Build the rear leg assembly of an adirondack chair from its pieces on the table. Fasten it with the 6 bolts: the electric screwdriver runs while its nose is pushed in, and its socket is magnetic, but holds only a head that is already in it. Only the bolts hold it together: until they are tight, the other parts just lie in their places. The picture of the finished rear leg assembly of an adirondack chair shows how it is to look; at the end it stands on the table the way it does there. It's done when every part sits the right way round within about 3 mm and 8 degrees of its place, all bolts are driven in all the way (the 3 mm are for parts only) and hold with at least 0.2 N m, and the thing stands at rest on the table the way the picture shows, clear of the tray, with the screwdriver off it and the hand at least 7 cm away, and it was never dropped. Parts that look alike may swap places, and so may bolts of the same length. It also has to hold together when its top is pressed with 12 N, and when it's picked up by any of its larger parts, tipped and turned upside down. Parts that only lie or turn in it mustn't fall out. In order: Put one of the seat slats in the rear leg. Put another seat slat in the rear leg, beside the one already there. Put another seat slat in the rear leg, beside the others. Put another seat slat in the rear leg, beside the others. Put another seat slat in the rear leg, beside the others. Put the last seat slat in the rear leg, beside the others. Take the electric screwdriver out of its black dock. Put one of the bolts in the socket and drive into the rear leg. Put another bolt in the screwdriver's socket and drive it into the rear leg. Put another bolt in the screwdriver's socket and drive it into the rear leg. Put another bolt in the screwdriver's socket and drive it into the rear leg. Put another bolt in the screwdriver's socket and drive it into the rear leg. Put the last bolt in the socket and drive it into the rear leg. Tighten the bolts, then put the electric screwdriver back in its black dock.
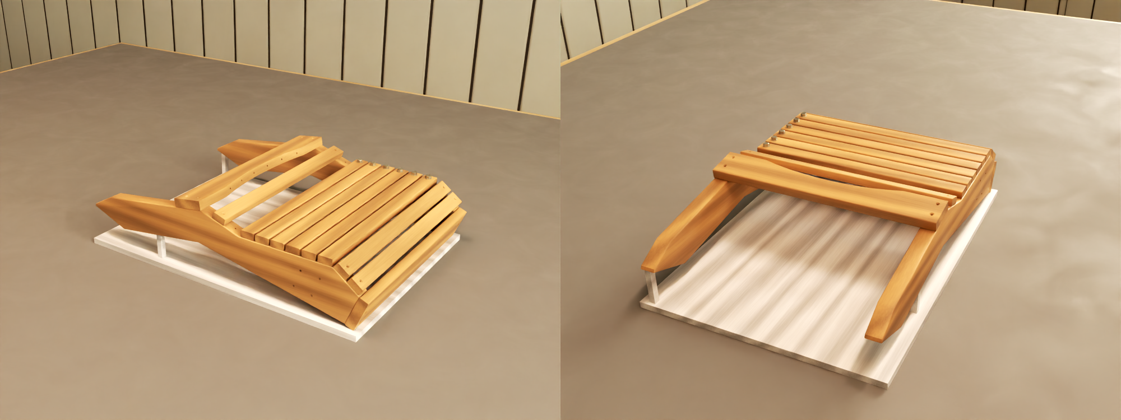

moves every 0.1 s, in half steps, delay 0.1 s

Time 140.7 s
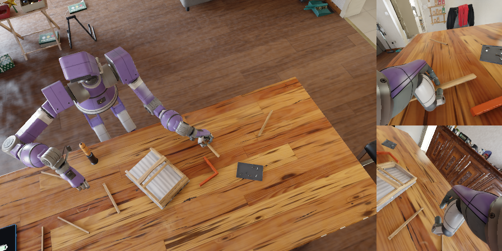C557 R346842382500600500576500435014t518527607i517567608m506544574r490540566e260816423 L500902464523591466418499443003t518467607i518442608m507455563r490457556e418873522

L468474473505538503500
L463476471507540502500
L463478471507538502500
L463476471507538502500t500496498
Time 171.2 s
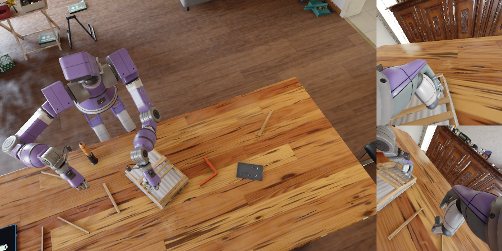C557 R345842382500600500576500435014t518527607i517567608m506544574r490540566e260816423 L420883387479595477419496558000t521456580i517452625m507456574r490459566e418855487

hold
hold
L500500500
hold
hold
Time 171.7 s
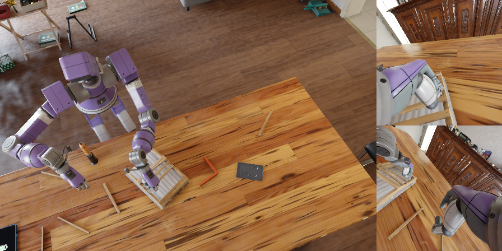C557 R345842382500600500576500435014t518527607i517567608m506544574r490540566e260816423 L420885387480595477419497558000t521456580i517452625m507456574r490459566e417855487

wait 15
L500506500
L497512500499500501500e504500504
L497516500
L500516500
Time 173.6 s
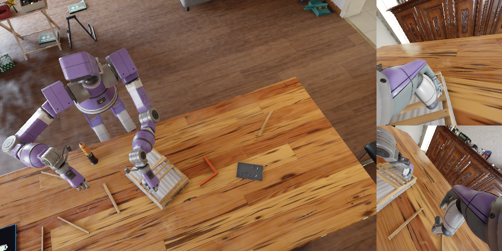C557 R345842382500600500576500435014t518527607i517567608m506544574r490540566e260816423 L419887387480595476419497558000t521456580i517452625m507456574r490459566e417855487

L500514503
L497508503
L496504504
L494502505
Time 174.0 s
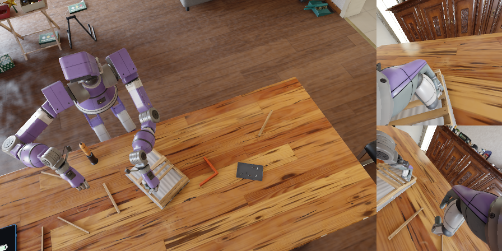C557 R345842382500600500576500435014t518527607i517567608m506544574r490540566e260816423 L419889387480595476419497558000t521456580i517452625m507456574r490459566e417856488

L494500505
L496500504
hold
hold
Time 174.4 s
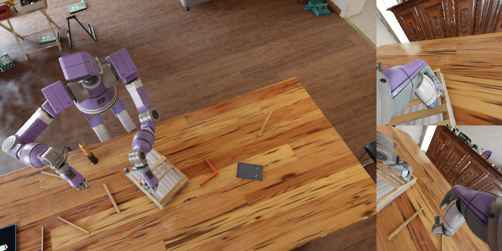C557 R345842382500600500576500435014t518527607i517567608m506544574r490540566e260816423 L418889388480595476419497558000t521456580i517452625m507456574r490459566e417857489

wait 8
L500498500
L501492499
L506482498
L510482499503500500500
L518486505507502499500
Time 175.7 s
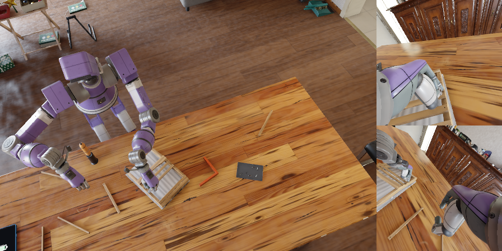C557 R345842382500600500576500435014t518527607i517567608m506544574r490540566e260816423 L419887388480595476419497558000t521456580i517452625m507456574r490459566e418856488

L535490512514506498500
L551488519521510497500
L559486525527512497500
L562488528527512497500
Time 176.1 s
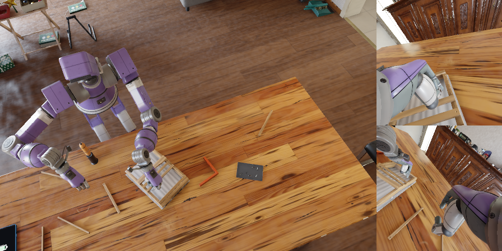C557 R345842382500600500576500435014t518527607i517567608m506544574r490540566e260816423 L425885391480597486421493561000t521456580i517452625m507456574r490459566e421853487

L564488526529512496500
L558490526527512497500
L548490521521510497500
L536494516517506498500
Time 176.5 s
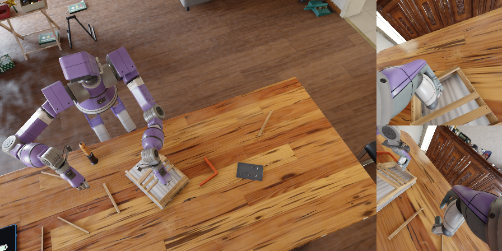C557 R345842382500600500576500435014t518527607i517567608m506544574r490540566e260816423 L438883397482598507426482565000t521456580i517452625m507456574r490459566e427845484

L521496508510504499500
hold
hold
hold
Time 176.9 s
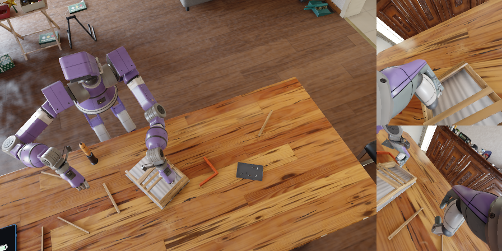C557 R345842382500600500576500435014t518527607i517567608m506544574r490540566e260816423 L443882400483597515428477566000t521456580i517452625m507456574r490459566e429842483

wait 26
Li500499500
Lt500500510i499489503
Lt497512533i497469504
Lt495539543i498456502
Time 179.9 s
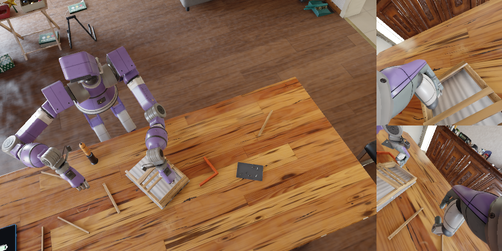C557 R345842382500600500576500435014t518527607i517567608m506544574r490540566e260816423 L443882400483597515428477566000t521455585i517446626m507456574r490459566e429842483

Lt495551533i499458498
Lt497544513i500468495
Lt499525499
Lt499510497
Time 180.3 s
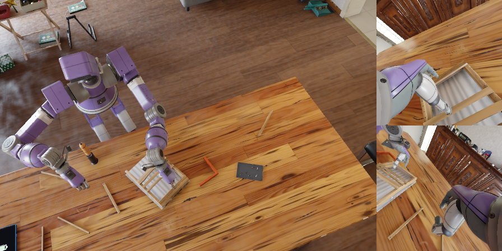C557 R345842382500600500576500435014t518527607i517567608m506544574r490540566e260816423 L443882400483597515428477566066t515508624i515396624m507456574r490459566e429842483

hold
Lt500502499
Lt500501500
hold
hold
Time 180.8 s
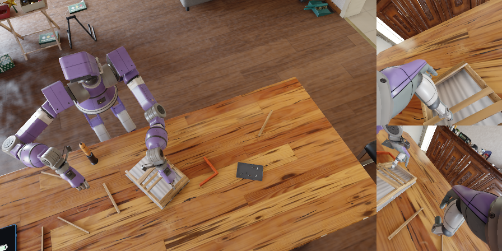C557 R345842382500600500576500435014t518527607i517567608m506544574r490540566e260816423 L443882400483597515428477566072t515512623i515395624m507456574r490459566e429842483

hold
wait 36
L505500509t500495501i500504501
L518502529500498497500t500490502i500510502
L537504553499496496500t500489501i500513501e538526552
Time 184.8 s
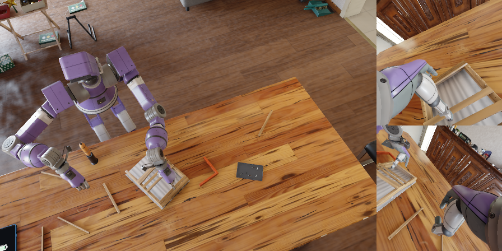C557 R345842382500600500576500435014t518527607i517567608m506544574r490540566e260816423 L443882400483597515428477566071t515511623i515395624m507456574r490459566e429842484

L550506574497496497500t500489500i500514496
L559508587497496497500t500490495i500511492
L561506590497496497500t500489489i501512484
L563506591499494496500t501488483i501511486
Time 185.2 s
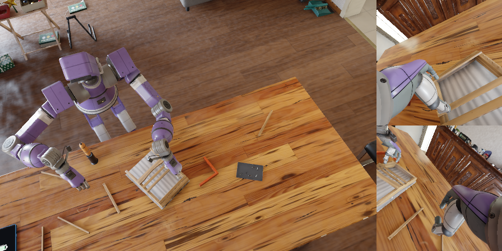C557 R346842382500600500576500435014t518527607i517567608m506544574r490540566e260816423 L452883414485598512426481564047t515497624i515413622m507456574r490459566e437849497

L563504591498494494500t501491486i502510490
L561504593496496496500t501489491i501510497
L560504591497496497500t501489497i501505500e531500592
L561506593499494496500t501489499i500505500
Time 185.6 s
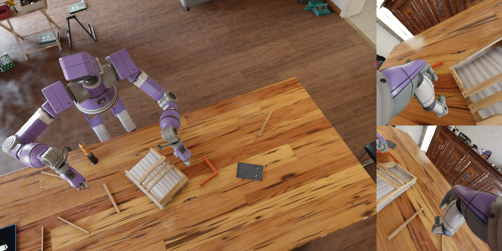C557 R345842382500600500576500435014t518527607i517567608m506544574r490540566e260816423 L466884435489599509423486562024t517482607i517428608m507456574r490459566e446853521

L563504591499494496500t500498500i500504500
L561506590497496497500t500501500
L563504591496494496500i500502500
L561506590496494496500t500498500
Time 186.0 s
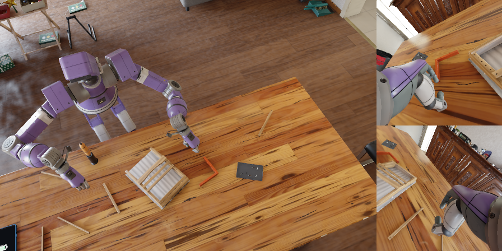C557 R345842382500600501576500435014t518527607i517567608m506544574r490540566e260816423 L479885454492599507420489559017t517476607i517433608m507456574r490459566e450850540

L561506590496494496500t500500499i500501500
L564506590497496497500t500496499i501505498m500500499r500500499
L563506591499496496500t501492497i502509496m500500497r500500497e507458583
L564504593498494494500t501491497i502509496
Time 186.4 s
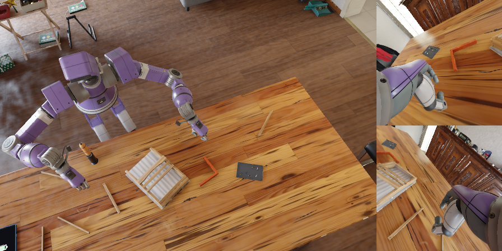C557 R345842382500600500576500435014t518527607i517567608m506544574r490540566e260816423 L492886472495600504418493556014t517475606i518436607m507456573r490459566e451844558

L564504593496494496500t500500501i499496502m500500502r500500501
L564506593496494496500m500500502
L563506591498494494500
L555506583499496496500m500500501
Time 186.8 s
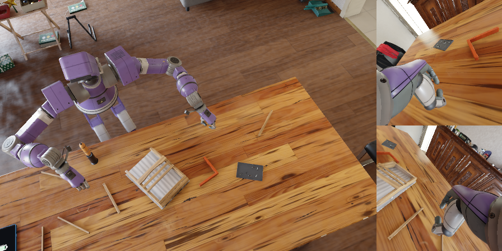C557 R346842382500600500576500435014t518527607i517567608m506544574r490540566e260816423 L505887491498600501415498553011t517472606i518435608m507456574r490459565e450834572

L544504565497496497500
L531502544
L514500522
hold
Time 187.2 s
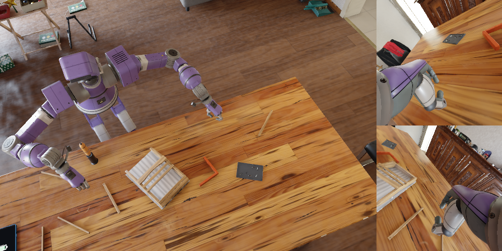C557 R345842382500600500576500435014t518527607i517567608m506544574r490540566e260816423 L513887503500600500414500552013t517473606i517434608m507456574r490459566e450830577

L500502500
hold
hold
hold
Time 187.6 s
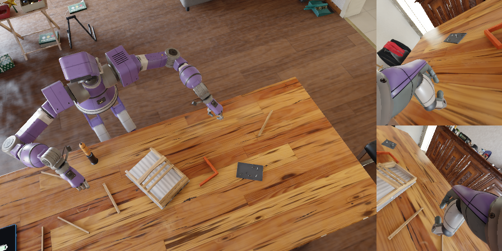C557 R345842382500600500576500435014t518527607i517567608m506544574r490540566e260816423 L513887503500600500414500551013t517473606i517434608m507456574r490459566e450829577

B500501500
B501503500
B502507500
B503511500
B504515500
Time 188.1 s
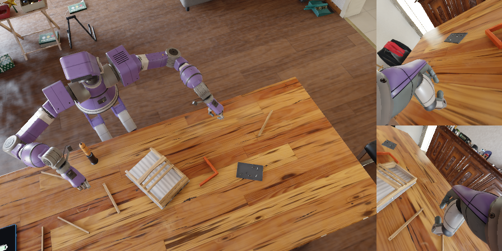C557 R347842383500600500576500435014t518527607i517567608m506544574r490540566e261816423 L515887504500600500414500551013t517473606i517434608m507456574r490459566e451829578

B505519500
B506523500
B507526500
B508529500
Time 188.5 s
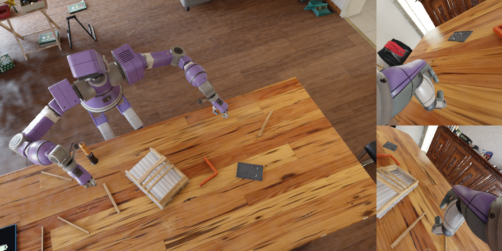C557 R355842386500600500576500435014t518527607i517567608m506544574r490540566e268816426 L523887507500600500414500551013t517473606i517434608m507456574r490459566e458829580

B508531501
L500500500 B509534501
B510536500
B510538500
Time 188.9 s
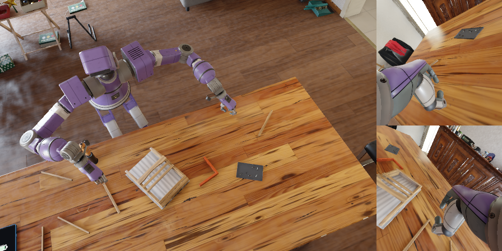C557 R368842390500600500576500435014t518527607i517567608m506544574r490540566e280816430 L536887512500600500414500551013t517473606i517434608m507456574r490459566e470829585

B510538500
B510540500
B511541500
B511542501
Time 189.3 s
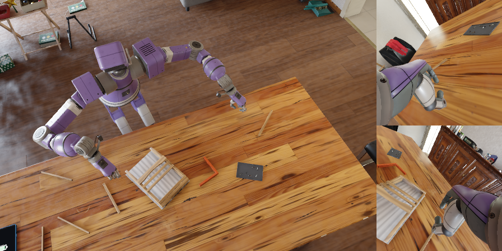C557 R383842396500600500576500435014t518527607i517567608m506544574r490540566e296816435 L551887517500600500414500551013t517473606i517434608m507456574r490459566e486829591

B511542501
B511540500
B511539500
B510538500
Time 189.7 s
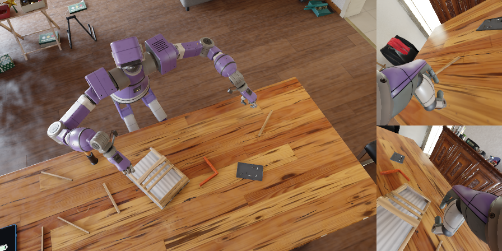C557 R400842402500600500576500436014t518527607i517567608m506544574r490540566e313816441 L568887524500600500414500551013t517473606i517434608m507456574r490459566e502829597

B510537500
B509535500
B509533500
B508530500
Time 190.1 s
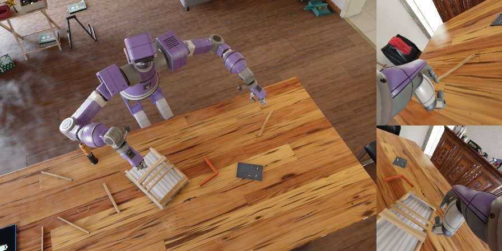C557 R415842407500600500576500436014t518527607i517567608m506544574r490540566e327816447 L582887529500600500414500551013t517473606i517434608m507456574r490459566e517829602

B507527500
B506524501
B505520501
B505517500
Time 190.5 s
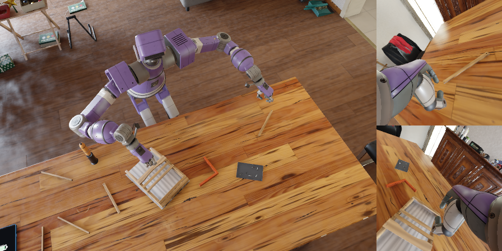C557 R426842411500600500577500436014t518527607i517567608m506544574r490540566e339816451 L593887533500600500414500551013t517473606i517434608m507456574r490459566e528829606

B504513500
B503510500
hold
B500502500
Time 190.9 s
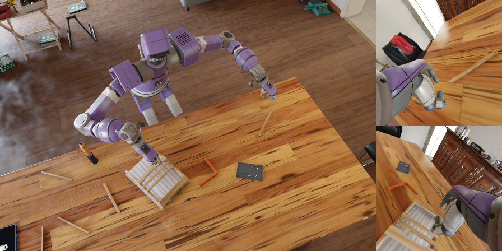C557 R431842413500600500577500436014t518527607i517567608m506544574r490540566e344816453 L598887535500600500414500551013t517473606i517434608m507456574r490459566e534829608

hold
hold
hold
hold
